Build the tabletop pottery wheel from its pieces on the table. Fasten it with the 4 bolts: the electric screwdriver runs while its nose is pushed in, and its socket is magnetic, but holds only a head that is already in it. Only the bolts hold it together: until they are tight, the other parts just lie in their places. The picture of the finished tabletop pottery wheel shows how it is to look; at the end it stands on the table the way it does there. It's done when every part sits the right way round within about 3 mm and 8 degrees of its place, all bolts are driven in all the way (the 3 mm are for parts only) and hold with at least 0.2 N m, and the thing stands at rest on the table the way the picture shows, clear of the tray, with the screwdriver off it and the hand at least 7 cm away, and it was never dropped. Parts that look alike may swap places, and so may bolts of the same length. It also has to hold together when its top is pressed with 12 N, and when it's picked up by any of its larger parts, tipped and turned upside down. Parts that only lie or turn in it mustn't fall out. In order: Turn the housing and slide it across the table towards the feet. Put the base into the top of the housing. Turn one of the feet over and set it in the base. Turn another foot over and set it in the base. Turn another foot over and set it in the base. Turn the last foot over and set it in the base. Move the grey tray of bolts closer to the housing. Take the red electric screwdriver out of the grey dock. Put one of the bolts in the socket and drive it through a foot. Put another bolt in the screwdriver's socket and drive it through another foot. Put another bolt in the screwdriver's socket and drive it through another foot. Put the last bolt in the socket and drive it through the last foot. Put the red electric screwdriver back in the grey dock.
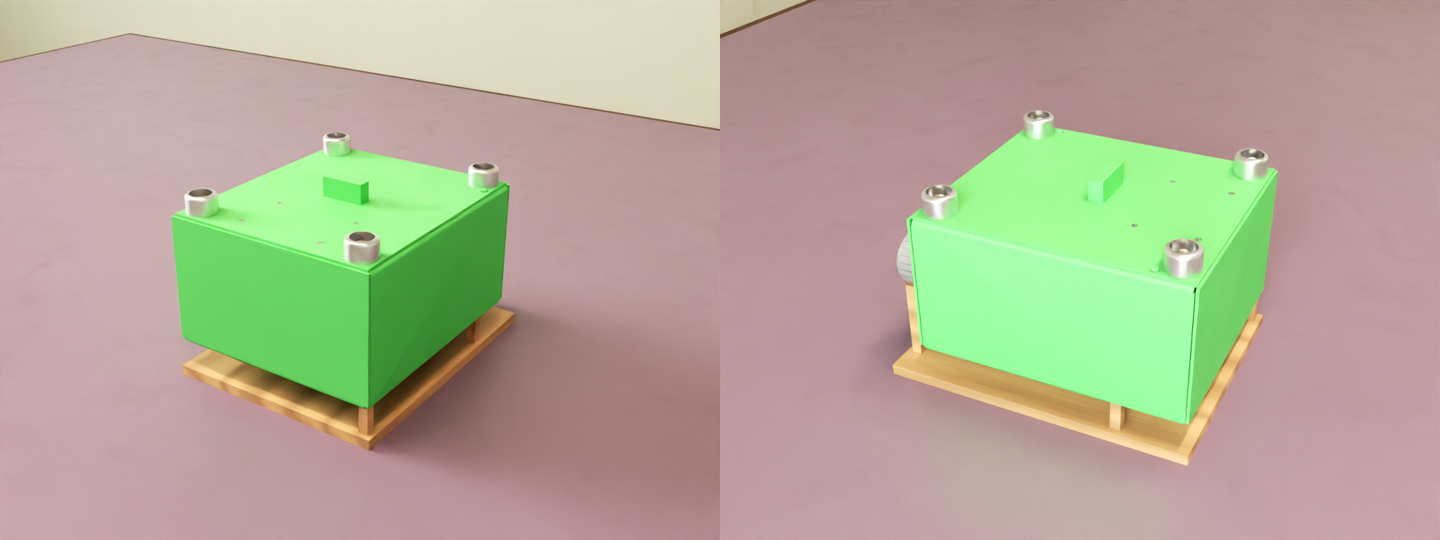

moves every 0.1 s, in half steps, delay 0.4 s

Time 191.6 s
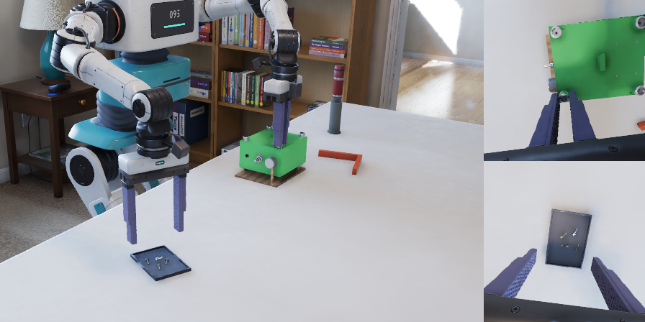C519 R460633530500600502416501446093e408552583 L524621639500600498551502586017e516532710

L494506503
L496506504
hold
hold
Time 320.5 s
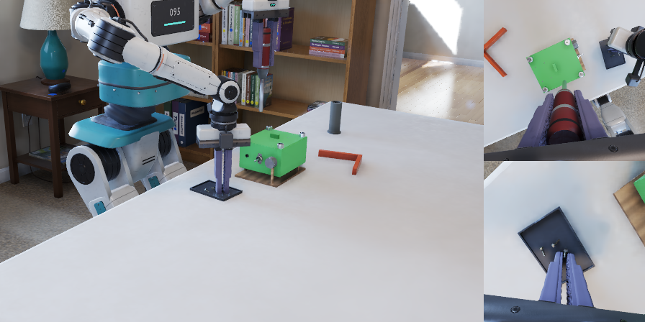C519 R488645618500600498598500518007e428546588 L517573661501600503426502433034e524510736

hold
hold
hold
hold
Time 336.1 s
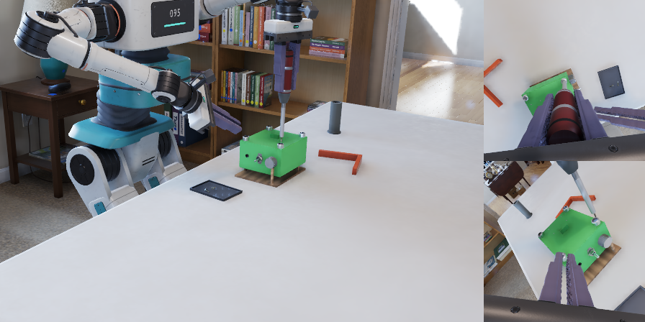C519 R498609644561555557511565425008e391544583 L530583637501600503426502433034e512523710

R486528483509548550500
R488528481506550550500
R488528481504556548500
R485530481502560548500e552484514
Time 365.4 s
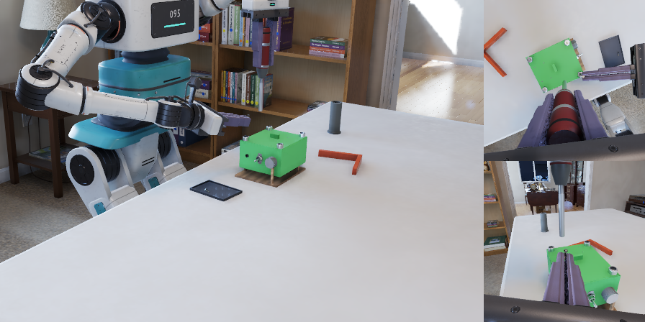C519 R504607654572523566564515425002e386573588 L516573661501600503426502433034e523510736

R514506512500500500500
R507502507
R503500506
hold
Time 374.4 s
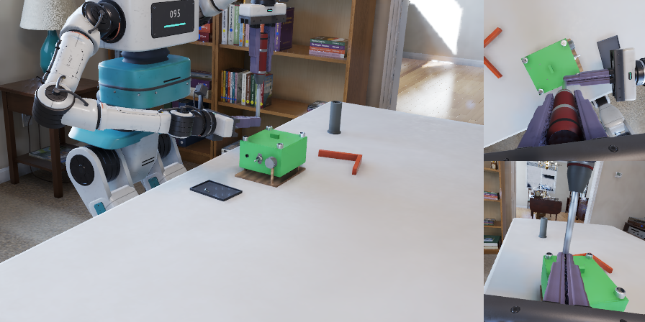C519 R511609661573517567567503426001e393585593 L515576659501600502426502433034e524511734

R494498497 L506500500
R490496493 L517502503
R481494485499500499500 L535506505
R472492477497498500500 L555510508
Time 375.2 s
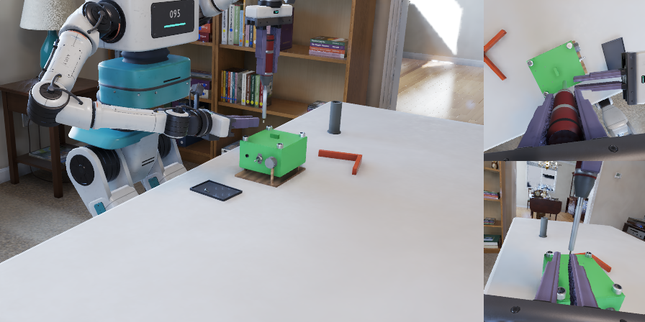C519 R507608657573517567567502426014e388583592 L522578660501600503426502433034e526514735

R470510454440482504500 L561510506
R469522450438478507500 L541506505
R470532448436474508500 L523502503
R476540448436470511500
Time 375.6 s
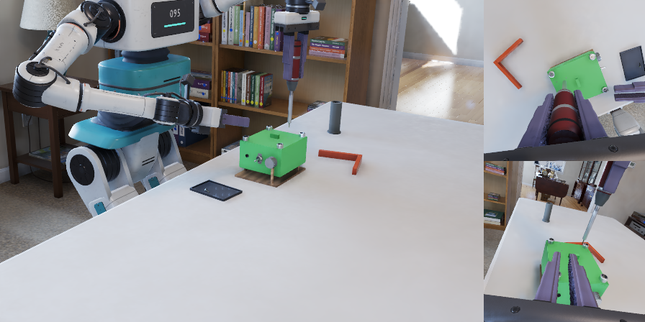C519 R501607650569533564571487430014e385572588 L539581662500600503426502433034e528517737

R477542453440466513500 L500498500
R474544453442464514500
R473546454444460517500
R473546454447458520500e557492496
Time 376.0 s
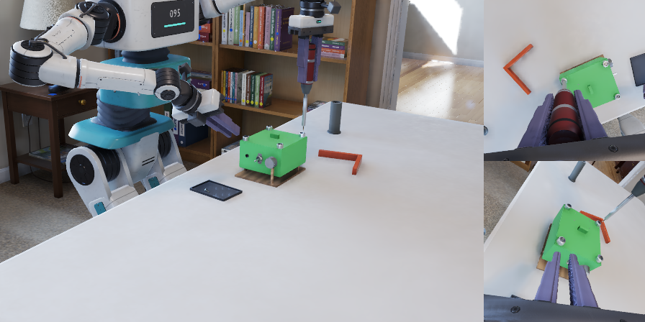C519 R494613639556564552582463457014e384560585 L547583663501600503426502433034e529520737

R473544454451456521500
R471540455454454524500
R473536460460456527500
R477528464465460525500
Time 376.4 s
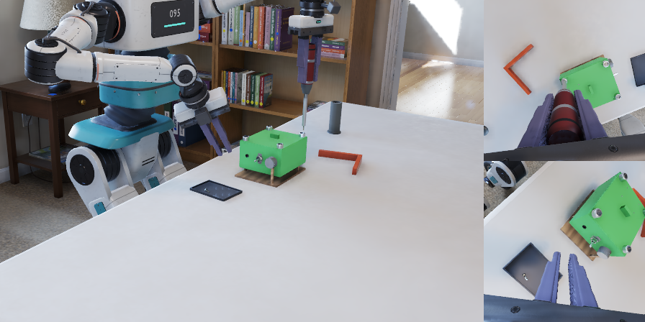C519 R488623628535588532593463500014e393558584 L547583663501600503426503433034e529520737

R482520473474470519500
R489512483484480512500
R495508491491488508500
hold
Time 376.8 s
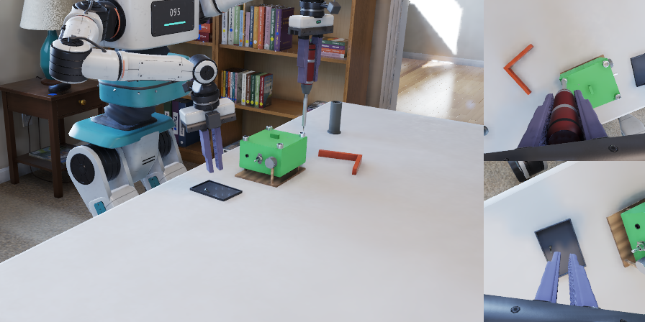C519 R482632617508600506589491544014e409557584 L547583663501600503426502433034e529520737

hold
hold
hold
hold
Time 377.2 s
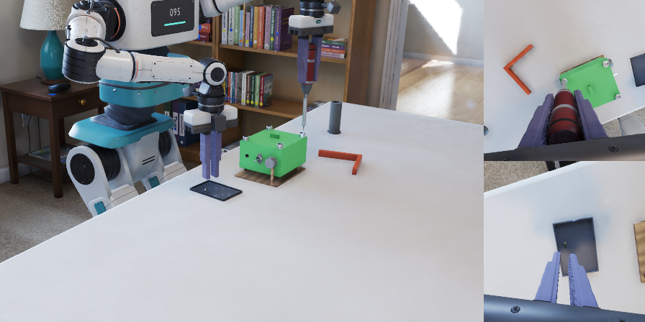C519 R481634615501600498584500554014e413557585 L547583663501600503426502433034e529520737

hold
hold
hold
hold
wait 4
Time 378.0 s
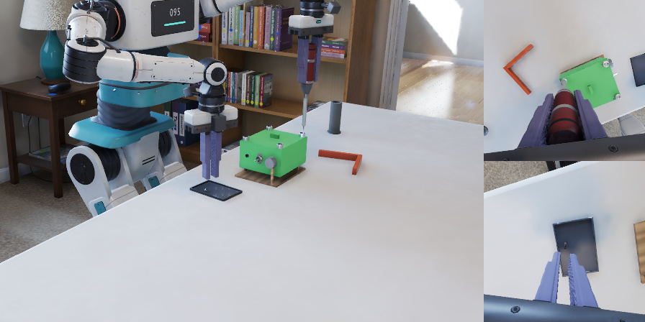C519 R481634615501600498584500554014e414557585 L547583663501600503426502433034e529520737

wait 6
L500498500
hold
L499500501
L498502504
L498504504
L500506503
L500506503
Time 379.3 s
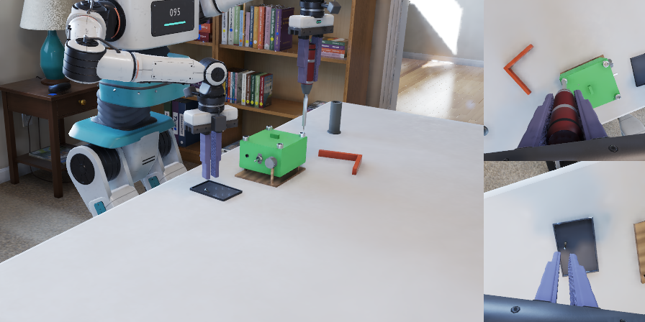C519 R480634615501600498584500554014e414557585 L547583663501600503426502433034e529520737

L499506501
hold
L500500500
L500500500
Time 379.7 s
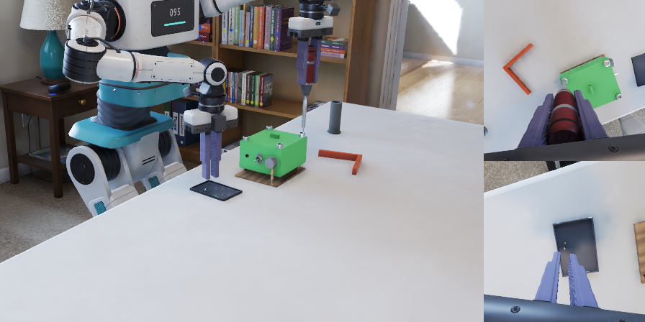C519 R481634615501600498584500554014e414557585 L547585664501600503426502433034e530520738

L497500500
L496500501
hold
L500498500
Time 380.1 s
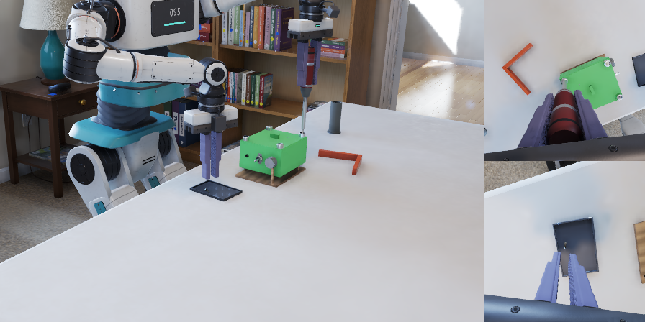C519 R480634615501600498584500554014e414557585 L547586664501600503426502433034e530521738

L500500500
hold
hold
hold
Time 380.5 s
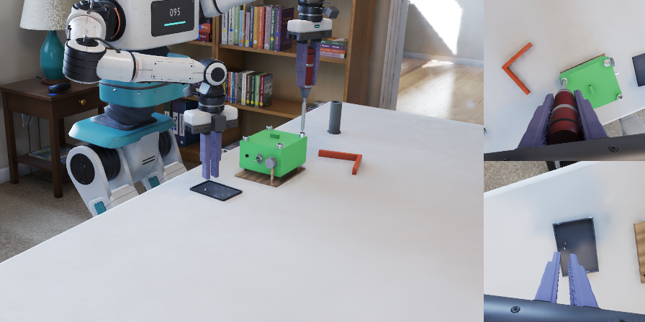C519 R481634615501600498584500554014e414557585 L547586664501600503426502433034e530521738

L499498501
L499500501
hold
L500500500
L499500499
L500502500
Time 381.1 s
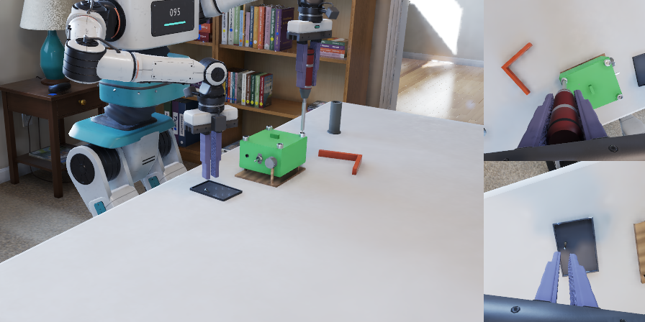C519 R480634615501600498584500554014e414557585 L546587664501600503426502433034e530521738

hold
hold
L501504499
hold
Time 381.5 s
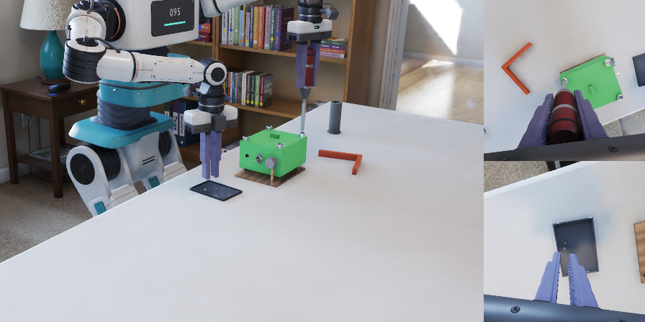C519 R480634615501600498584500554014e414557585 L546587664501600503426502433034e530521738

L500506500
L501506501500500500500
L501508501
hold
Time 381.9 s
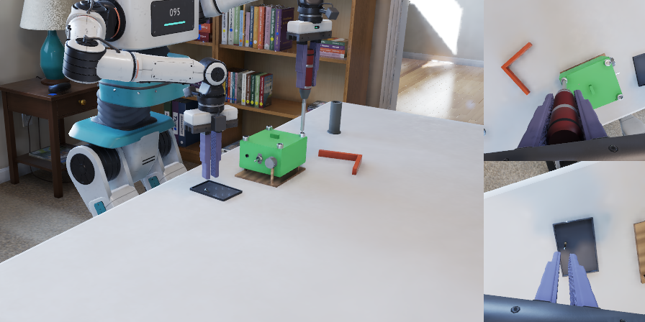C519 R480634615501600498584500554014e414557585 L546587664501600503426502433034e530521738

L500510500
L500510500
L501502501
L501504501
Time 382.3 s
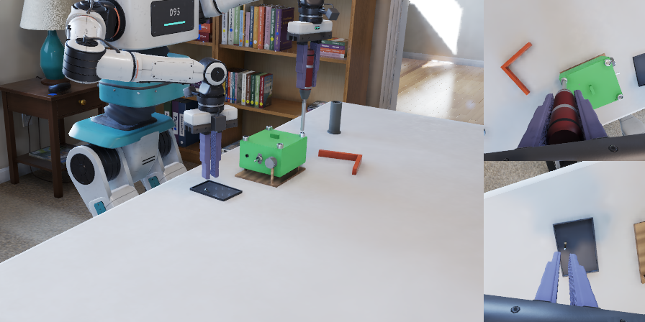C519 R480634615501600498584500554014e414557585 L546587664500600503426502433034e531522738

L500504500
L499504499
L500504497
hold
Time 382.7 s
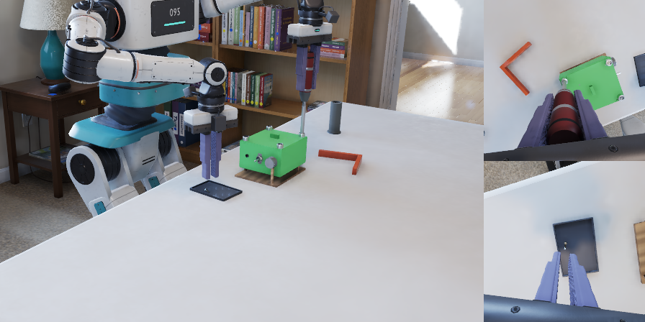C519 R480634615501600498584500554014e414557585 L546589664500600503426502433034e531522739

L501506499
hold
hold
hold
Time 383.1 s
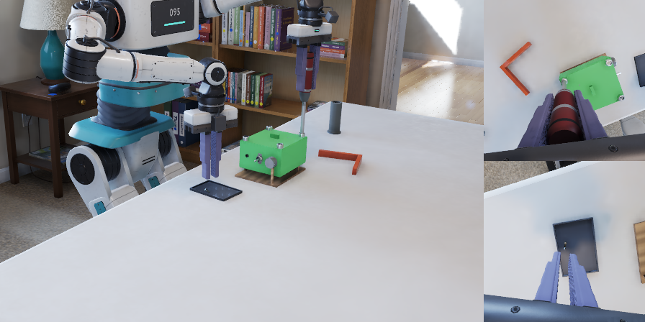C519 R480634615501600498584500554014e414557585 L546589664500600503426503433034e531522738

L500506500
hold
hold
hold
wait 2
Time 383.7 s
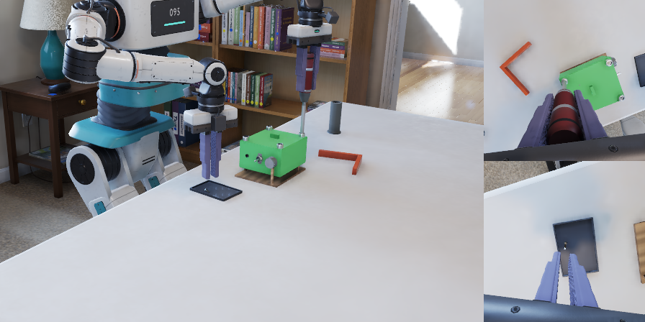C519 R480634615501600498584500554014e414557585 L546589664501600503426503433034e531522738

L500506500
hold
hold
L503506500
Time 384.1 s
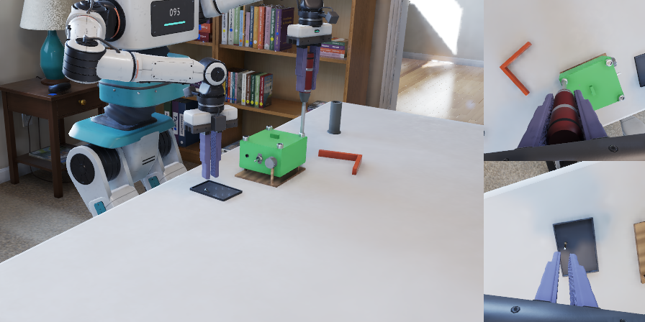C519 R480634615501600498584500554014e414557585 L546589664501600503426503433034e531522738

L501506501
hold
L500508500
hold
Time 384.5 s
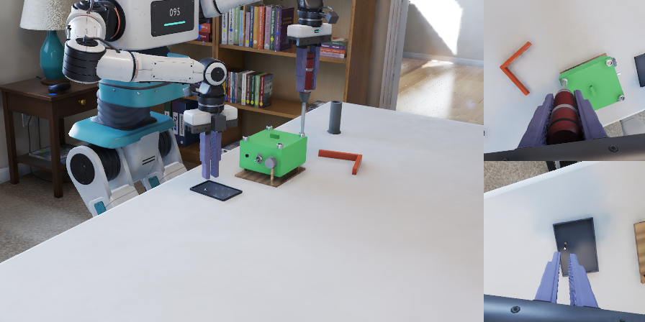C519 R480634615501600498584500554014e414557585 L546589664500600503426502433034e531522738

hold
hold
hold
hold
